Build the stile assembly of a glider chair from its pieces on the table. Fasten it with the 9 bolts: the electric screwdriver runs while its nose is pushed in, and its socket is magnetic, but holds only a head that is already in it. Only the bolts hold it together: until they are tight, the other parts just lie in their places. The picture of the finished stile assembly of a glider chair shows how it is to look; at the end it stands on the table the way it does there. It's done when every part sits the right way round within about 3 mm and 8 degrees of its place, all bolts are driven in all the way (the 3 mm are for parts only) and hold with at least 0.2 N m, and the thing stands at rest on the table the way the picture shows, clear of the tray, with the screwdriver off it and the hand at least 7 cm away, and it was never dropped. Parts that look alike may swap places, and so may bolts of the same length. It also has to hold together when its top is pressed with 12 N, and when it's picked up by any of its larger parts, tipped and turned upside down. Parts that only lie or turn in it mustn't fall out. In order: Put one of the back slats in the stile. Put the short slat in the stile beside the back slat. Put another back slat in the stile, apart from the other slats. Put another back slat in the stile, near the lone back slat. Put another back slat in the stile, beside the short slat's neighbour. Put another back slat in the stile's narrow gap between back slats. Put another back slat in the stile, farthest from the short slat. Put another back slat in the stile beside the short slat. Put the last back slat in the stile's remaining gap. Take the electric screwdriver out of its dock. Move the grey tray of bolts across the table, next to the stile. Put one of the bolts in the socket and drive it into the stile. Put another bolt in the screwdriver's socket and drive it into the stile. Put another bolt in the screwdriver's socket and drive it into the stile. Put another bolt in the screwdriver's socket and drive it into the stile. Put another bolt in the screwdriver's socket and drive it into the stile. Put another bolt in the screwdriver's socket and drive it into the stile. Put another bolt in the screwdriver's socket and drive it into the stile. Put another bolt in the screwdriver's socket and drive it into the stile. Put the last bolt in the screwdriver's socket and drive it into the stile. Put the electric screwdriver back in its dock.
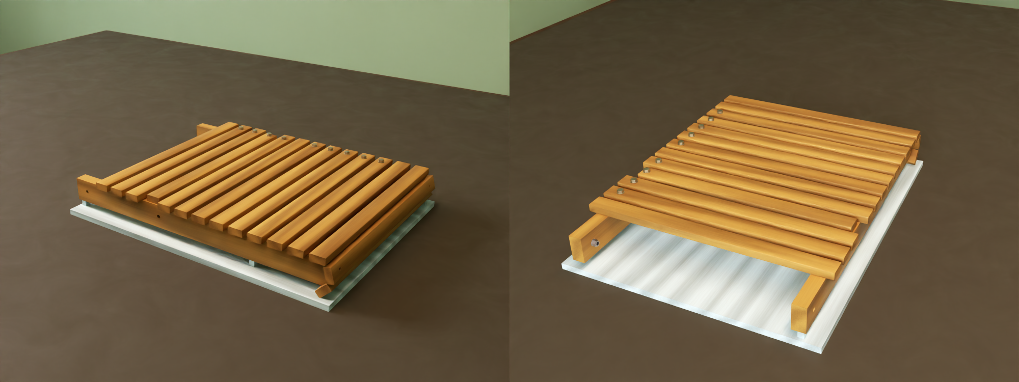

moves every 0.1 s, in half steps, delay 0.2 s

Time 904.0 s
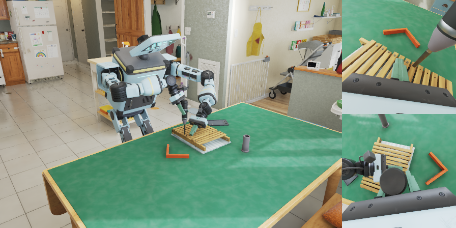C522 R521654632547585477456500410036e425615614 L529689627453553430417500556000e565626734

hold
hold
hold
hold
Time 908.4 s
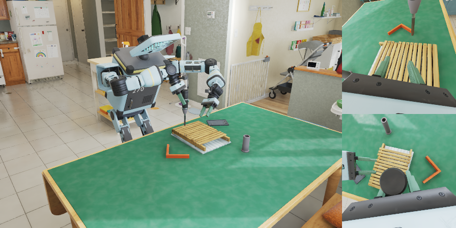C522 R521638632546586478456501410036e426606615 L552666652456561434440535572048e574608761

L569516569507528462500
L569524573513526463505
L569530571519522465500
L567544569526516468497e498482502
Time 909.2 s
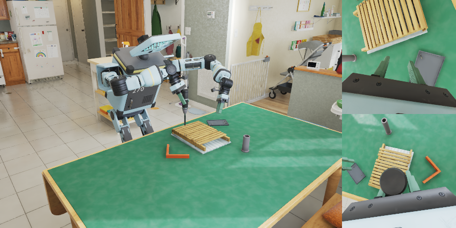C522 R522637632547586478456501410036e426606615 L581675682475590463490535593050e574602773

Re498490502 L552552552534502476500
L535554541527500482500e502518476
Re496486502 L523540518515502487500
L509548519510500495500e503534492
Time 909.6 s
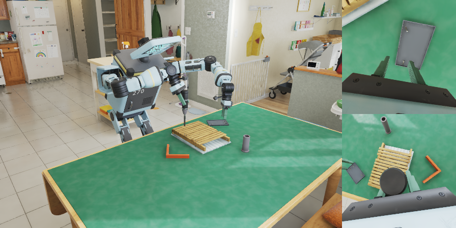C522 R522637632547586478456501410036e426606615 L595689697496600494497506600050e574605766

L506520500
L497524508502500500500
hold
L498502498
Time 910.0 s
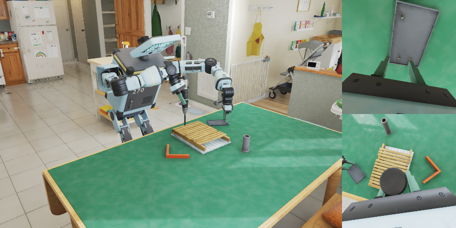C522 R521638632546586478456501410036e426607615 L597697700500600501498499600050e575609765

hold
hold
hold
hold
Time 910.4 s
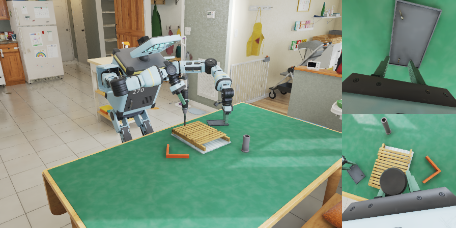C522 R521638632546586478456501410036e426606615 L597698699500600500498500600050e575609765

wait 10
L500500502500500500460
hold
L502502500
L502504500e502512504
Re500500500 L500504500
L500504502e500512504
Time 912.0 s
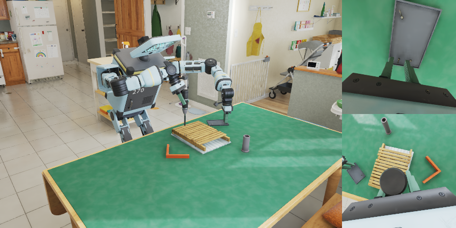C522 R521638632547586478456501410036e426607615 L597698699500600500498500600014e575610765

L502500498
L500512504
L500506500
L500504500
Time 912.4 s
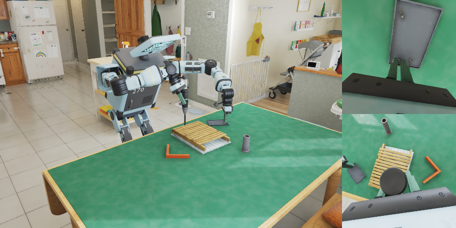C522 R521638632546586478456501410036e426606615 L598699699500600500498500600010e575612765

L500504500
L500504500
L500504500
L500504500
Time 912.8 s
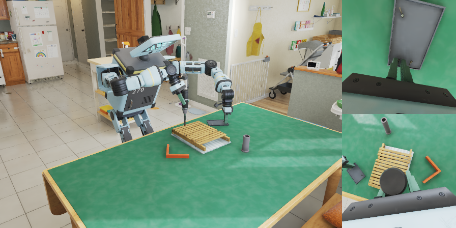C522 R521638632546586478456501410036e426606615 L598700699500600500498500600010e575613765

L500504500
L500506500
L500506500
L500504500
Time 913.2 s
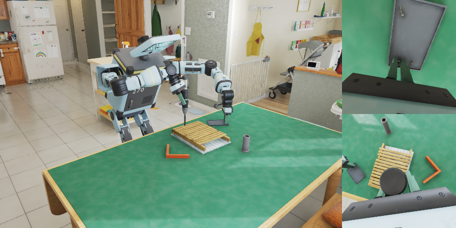C522 R521638632546586478456501410036e426606615 L598701699500600500498500600010e575613765

L500500500
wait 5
L500500500500500500490
hold
hold
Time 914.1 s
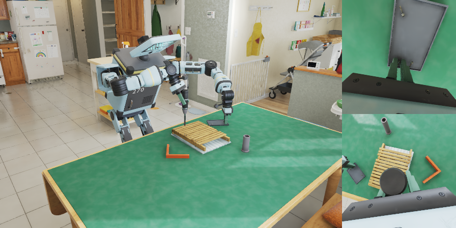C522 R521638632546586478456501410036e426606615 L598701699500600500498500600010e575613765

hold
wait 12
L496500502
L490500501
L486500501
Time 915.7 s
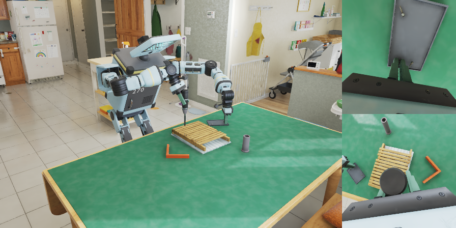C522 R521638632546586478456501410036e426606615 L597701699500600500498500600006e575613765

L488500499
L494500500
L498500500500500500514
hold
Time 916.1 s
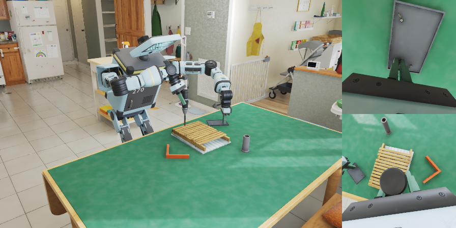C522 R521638632546586478456501410036e426606615 L595701699500600500498500600006e575613765

L500498502500500500497
L500496502
L500494500
L500490498
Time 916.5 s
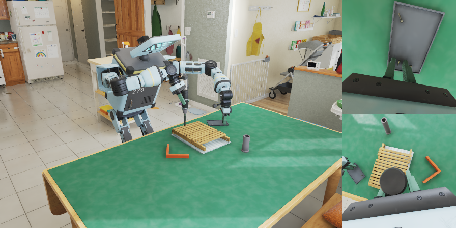C522 R521638632546586478456501410036e426606615 L595701699500600500498500600011e575613766

L498488500
L500488500
L502488500500500500512
L504492500
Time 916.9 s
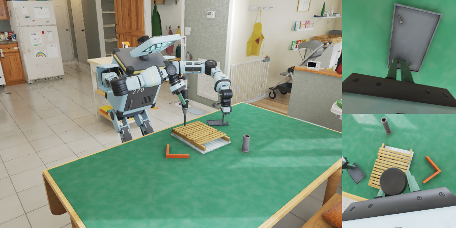C522 R521638632546586478456501410036e426606615 L595699699500600500498500600011e575612766

L506496500500500500529
L510498501
L510500499
hold
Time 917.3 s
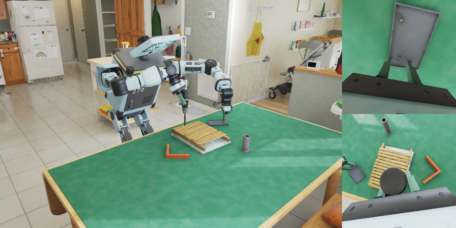C522 R521638632546586478456501410036e426606615 L596698699500600500498500600044e575612766

L502500500
hold
hold
L500500500
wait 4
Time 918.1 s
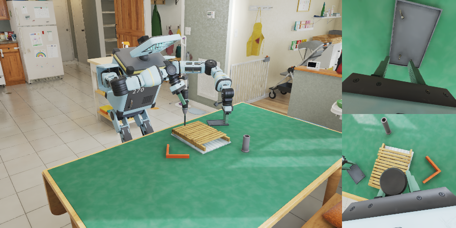C522 R521638632546586478456501410036e426606615 L597698699500600500498500600050e575612766

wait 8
L500500500500502498460
L500502500500506498500
L500502500500506500500
L500504500
L500504500
L500504500
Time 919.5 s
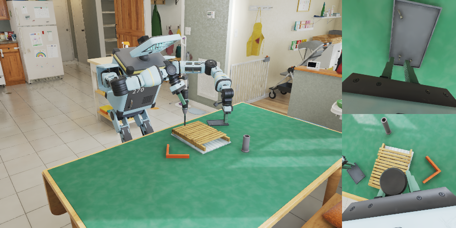C522 R521638632546586478456501410036e426606615 L597698699501600500501500600013e575612766

L500504500
L500504500
L500504502
L500504502
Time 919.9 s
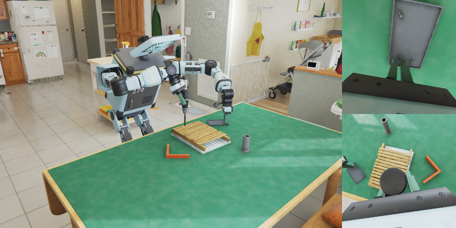C522 R521638632546586478456501410036e426606615 L597699699501600500501500600010e575613765

L500504502
L500504500
L500504500
L498504500
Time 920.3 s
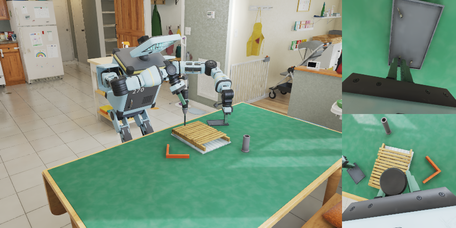C522 R521638632546586478456501410036e426606615 L597700699501600500501500600010e575613765

L498504500
L500506500
L500506500
L500504500
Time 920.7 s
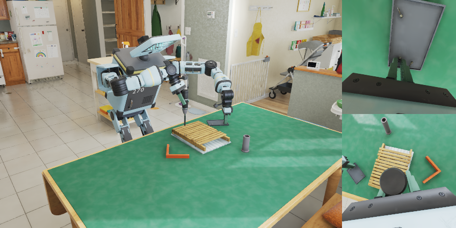C522 R521638632546586478456501410036e426606615 L597701699501600500501500600010e575613765

L500500500
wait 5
L500500500500500500490
hold
hold
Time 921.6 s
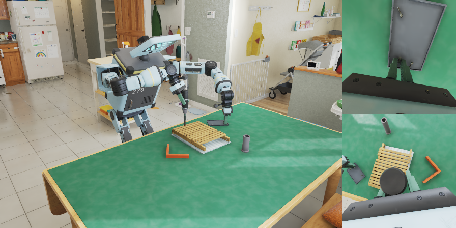C522 R521638632546586478456501410036e426606615 L597701699501600500501500600010e575614765

hold
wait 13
L500494500
L500488500
L498474500
